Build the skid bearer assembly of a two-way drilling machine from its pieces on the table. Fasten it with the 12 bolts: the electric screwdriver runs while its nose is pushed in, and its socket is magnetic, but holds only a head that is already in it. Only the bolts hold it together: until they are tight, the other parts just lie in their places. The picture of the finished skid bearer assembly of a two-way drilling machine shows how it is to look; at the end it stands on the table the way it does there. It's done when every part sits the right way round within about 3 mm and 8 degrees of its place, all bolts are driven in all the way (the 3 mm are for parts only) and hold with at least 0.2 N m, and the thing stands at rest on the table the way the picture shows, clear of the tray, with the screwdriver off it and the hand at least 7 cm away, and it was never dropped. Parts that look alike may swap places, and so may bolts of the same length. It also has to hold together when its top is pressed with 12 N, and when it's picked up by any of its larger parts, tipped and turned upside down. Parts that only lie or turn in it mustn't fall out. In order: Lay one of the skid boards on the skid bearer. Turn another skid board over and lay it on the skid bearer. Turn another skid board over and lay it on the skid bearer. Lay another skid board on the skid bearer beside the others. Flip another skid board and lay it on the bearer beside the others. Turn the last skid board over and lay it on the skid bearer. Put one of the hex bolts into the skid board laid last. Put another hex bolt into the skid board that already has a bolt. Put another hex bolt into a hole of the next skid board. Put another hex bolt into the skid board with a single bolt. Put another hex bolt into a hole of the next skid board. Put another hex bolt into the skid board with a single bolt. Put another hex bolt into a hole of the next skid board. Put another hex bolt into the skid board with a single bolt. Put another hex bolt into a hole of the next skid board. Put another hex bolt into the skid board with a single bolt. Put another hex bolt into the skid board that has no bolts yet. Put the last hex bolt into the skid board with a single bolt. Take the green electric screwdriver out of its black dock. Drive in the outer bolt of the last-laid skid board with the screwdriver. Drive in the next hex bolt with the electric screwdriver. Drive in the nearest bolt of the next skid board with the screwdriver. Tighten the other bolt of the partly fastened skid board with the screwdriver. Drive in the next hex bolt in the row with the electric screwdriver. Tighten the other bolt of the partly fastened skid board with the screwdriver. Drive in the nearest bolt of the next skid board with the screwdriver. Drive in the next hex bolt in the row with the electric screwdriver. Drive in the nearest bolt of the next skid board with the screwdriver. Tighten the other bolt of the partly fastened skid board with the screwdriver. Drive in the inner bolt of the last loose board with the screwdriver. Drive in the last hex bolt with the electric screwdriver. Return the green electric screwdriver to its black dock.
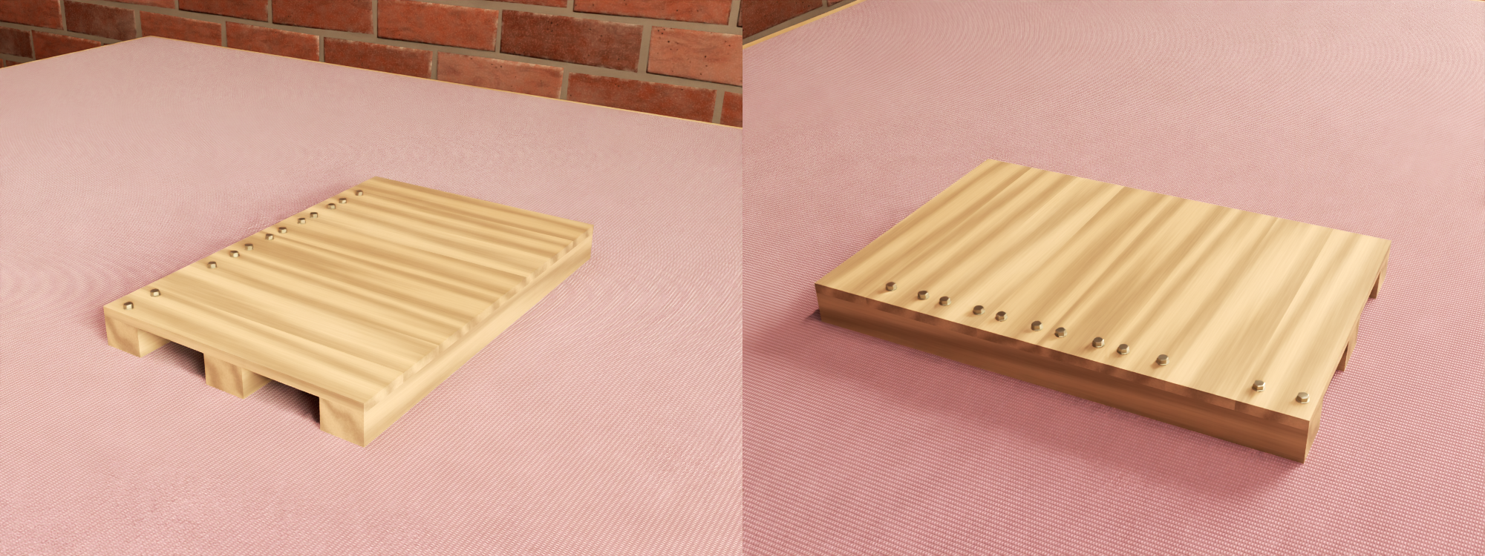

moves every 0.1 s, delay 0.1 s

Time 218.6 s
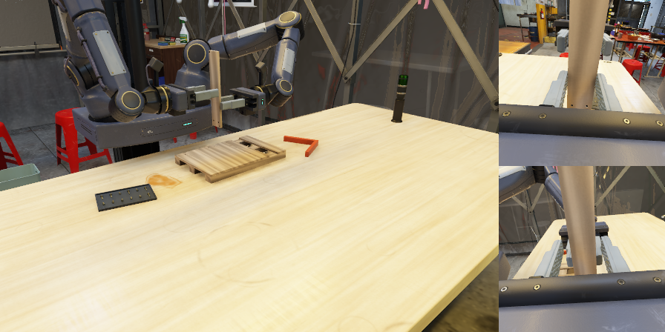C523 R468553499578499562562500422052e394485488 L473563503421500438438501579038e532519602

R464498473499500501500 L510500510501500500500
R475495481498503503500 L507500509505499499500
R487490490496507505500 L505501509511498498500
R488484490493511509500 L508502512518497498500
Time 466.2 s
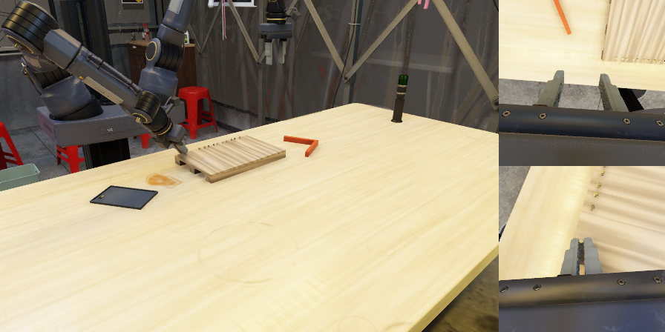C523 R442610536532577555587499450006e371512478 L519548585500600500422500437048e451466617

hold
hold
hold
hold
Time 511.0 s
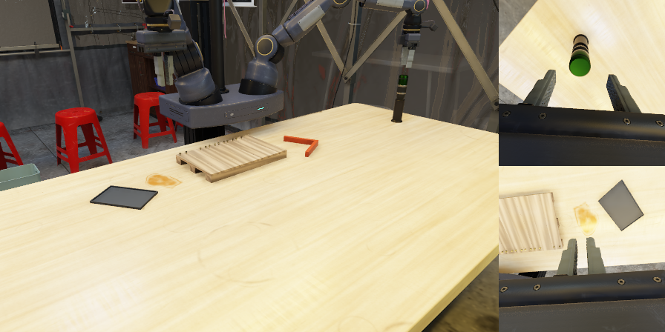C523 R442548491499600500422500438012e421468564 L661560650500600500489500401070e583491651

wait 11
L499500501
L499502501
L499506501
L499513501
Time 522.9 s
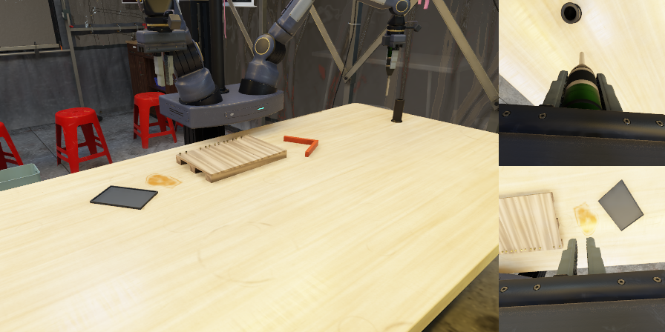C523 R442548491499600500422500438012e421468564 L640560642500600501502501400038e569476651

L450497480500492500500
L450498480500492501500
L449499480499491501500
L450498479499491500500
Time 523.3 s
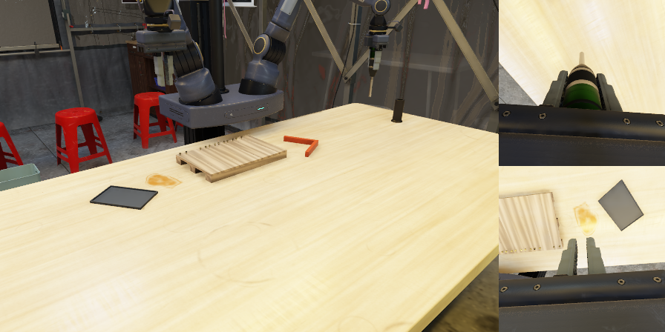C523 R442548491499600500422500438012e421468564 L619560633500600501514501401038e555467657

L451498478500492500500
L451499478500492501500
L450499479500492501500
L450499480500492500500
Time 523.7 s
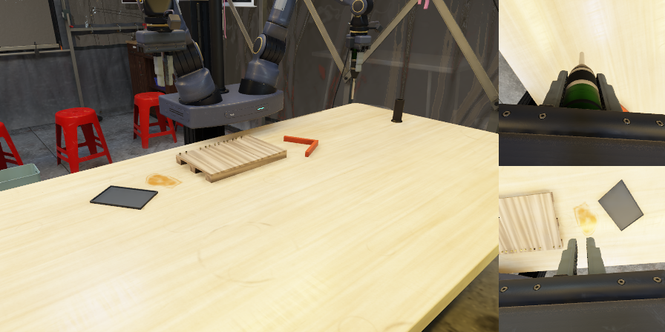C523 R442548491499600500422500438012e421468563 L598560624500600500526500403038e545464666

L450498480500491500500
L450499480500491501500
L452499479500492501500
L452498478500492501500
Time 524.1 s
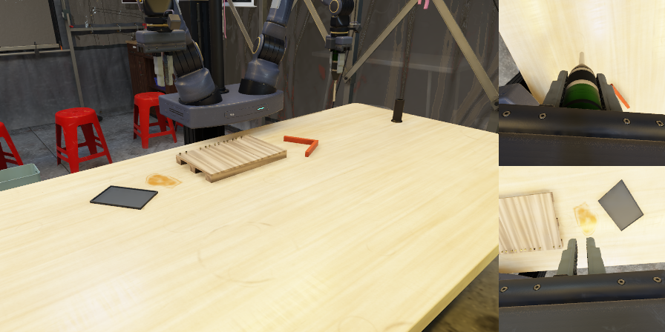C523 R442548491499600500422500438012e421468563 L577561616500600501538501407038e541464673

L452497479499491500500
L452498480499491500500
L452498480500492501500
L453498479500492501500
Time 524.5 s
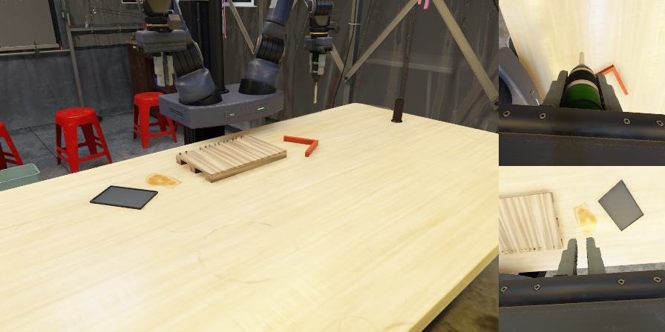C523 R442548491499600500422500438012e421468563 L557560607501600500549500413038e541464674

L452499479500491500500
L454500482499492500500
L458500483499493501500
L466500486500494501500e492496481
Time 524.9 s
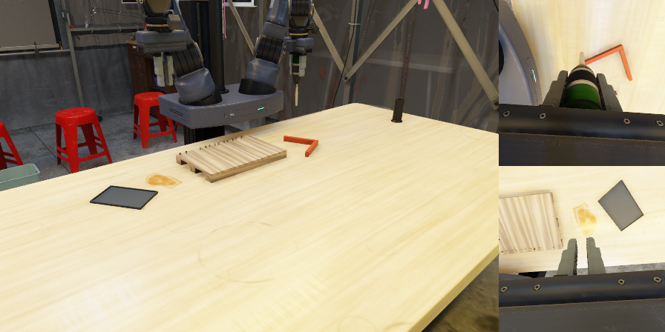C523 R442548491499600500422500438012e421468563 L538560599501600500558500419038e540462667

L476499490500495501500
L485498494
L494498498
hold
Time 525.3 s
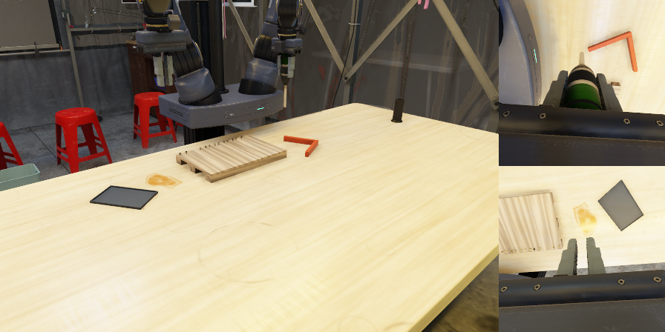C523 R442548491500600500422500438012e421468563 L529561595500600501563500422038e538461661

hold
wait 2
B500498500
B498489500
B494474500
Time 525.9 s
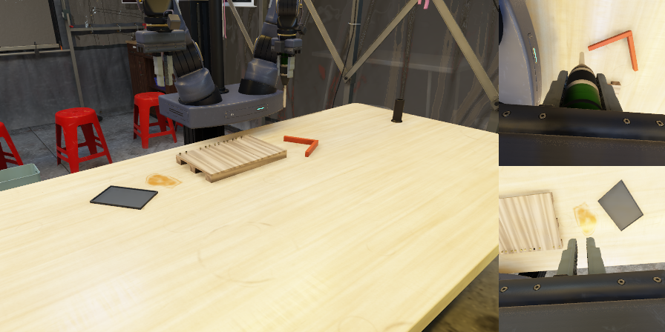C523 R441548491499600500422500438012e420468563 L529561594500600500563501422038e538461661

B491459500
B489448501
B488442501
B488442500
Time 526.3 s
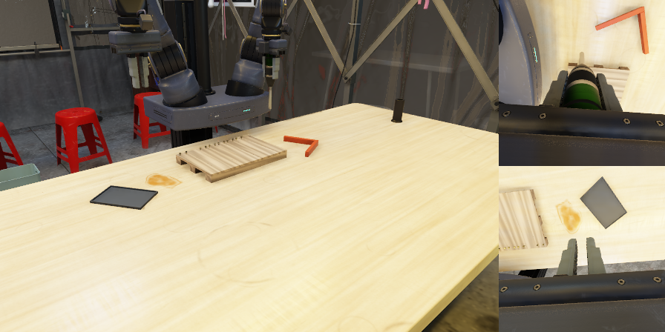C523 R425548483499600500422500438012e406468557 L512561586500600500563501422038e524461654

B489447500
B491454500
B494467500
B497482500
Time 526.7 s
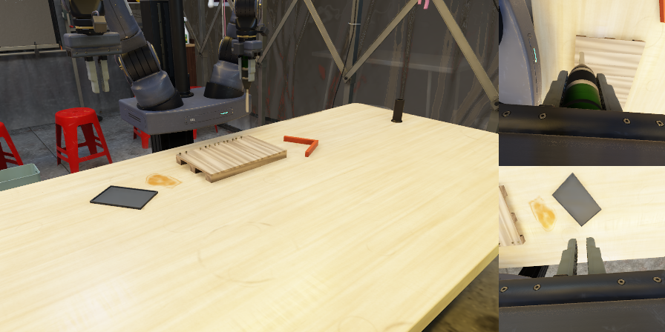C523 R405548473500600501422500438012e386468546 L492560577500600501563500422038e503461644

hold
hold
hold
hold
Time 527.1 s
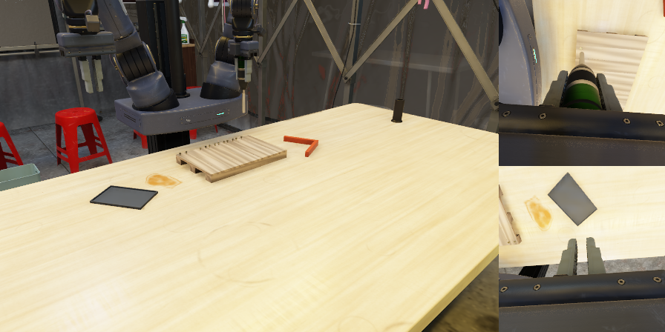C523 R404547472499600500422500438012e382468544 L491561576499600500563501422038e499461642

hold
hold
hold
hold
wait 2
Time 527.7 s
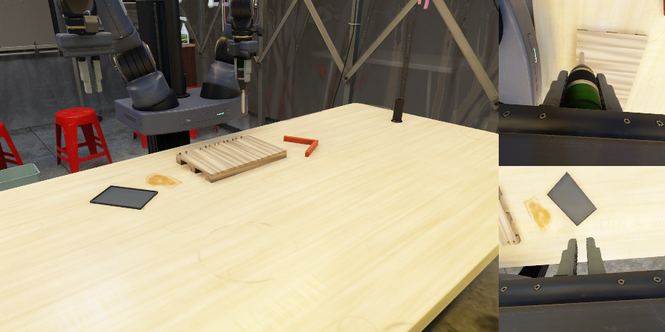C523 R403548472500600500422500438012e382468544 L490561576500600500563501422038e499461642

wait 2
R501499502500501500503 L500500501
R505499505501502501500 L500504501
R511499509502505502500 L500510501
R521499514503510502500 L500518501
R531499520505514503494 L500525502
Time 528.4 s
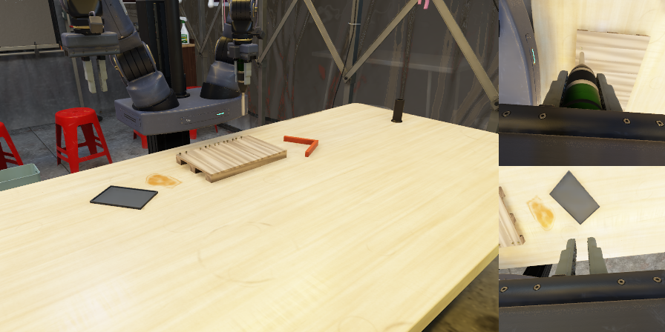C523 R406548474498600502418500442015e383468544 L491564575500600500563501422038e499461640

R540499526507517504500 L500529502
R544499529508520504493 L500527502499499500500
R547499531509521504500 L500521502
R547500531509521503500 L500513502
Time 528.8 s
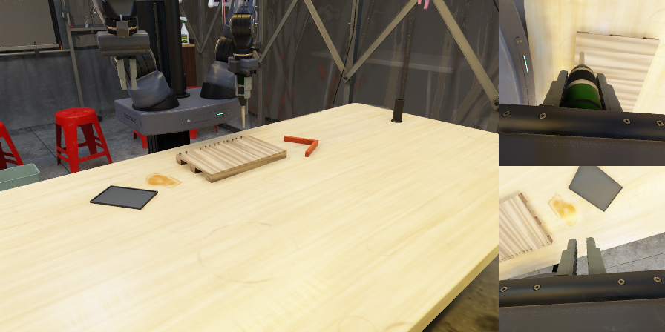C523 R423548484495599513406499465007e387468542 L490576576500600500563500423038e498461631

R545503529510521502500 L500507502
R539509526510521501500 L500504502
R535519523510522500500
R531530521509522499500
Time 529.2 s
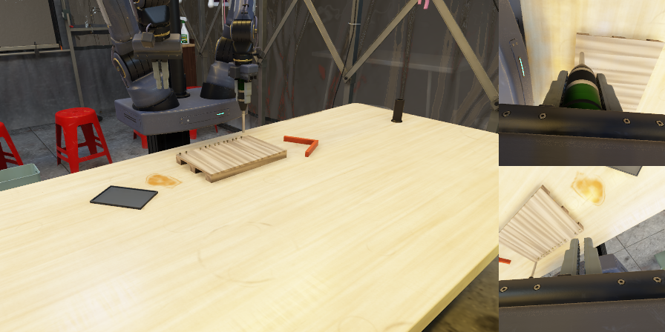C523 R442551495498596528400499495006e394469537 L491579576500600500563500423038e498462628

R525539517509521499503
R522546515510521498494
R521549513509522497500
R521549513509522497500
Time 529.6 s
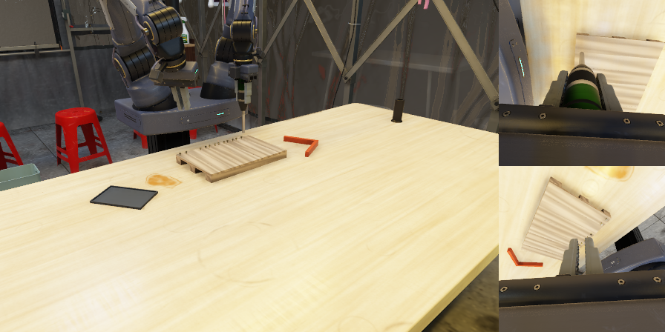C523 R452568502510591540403499525008e401474530 L491579576500600500563500423038e498462628

R521548512508521496500
R521546510508521495500
R520546510507521495500
R519545511507519495500
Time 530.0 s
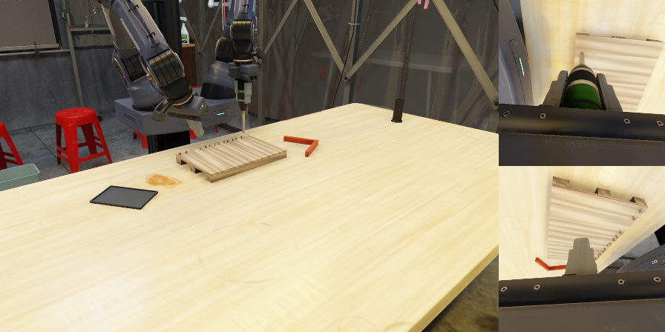C523 R461588506528585545416499553000e405481521 L491579576500600500563500423038e498462628

R516540509505516495500
R513534507503512496500
R508524504501507497500
R504515502500503498500
